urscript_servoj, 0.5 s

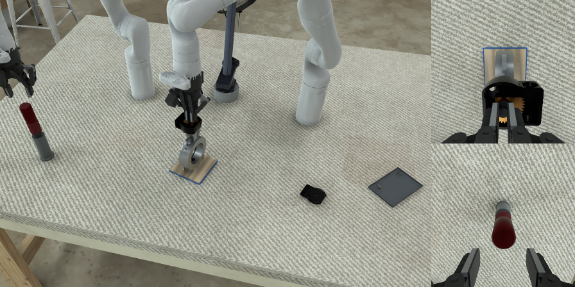R joints -19 21 9 85 -3 74 43, 472 -524 282, 0 0 -100, 26 -97 0, 50. L joints 33 30 -23 83 14 69 -41, 398 -24 231, 3 2 -100, -29 -96 -3, 8. Camera 1250 253 989, -69 -16 -70, -23 97 0
servoj([-0.3339, 0.3675, 0.1552, 1.4896, -0.0562, 1.2840, 0.7586]) # right
rq_move(105) # right
servoj([0.5823, 0.5240, -0.3954, 1.4569, 0.2481, 1.2060, -0.7208]) # left
rq_move(230) # left

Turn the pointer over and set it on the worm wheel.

servoj([0.5836, 0.5312, -0.3928, 1.4703, 0.2513, 1.1857, -0.7246]) # left
rq_move(254) # left
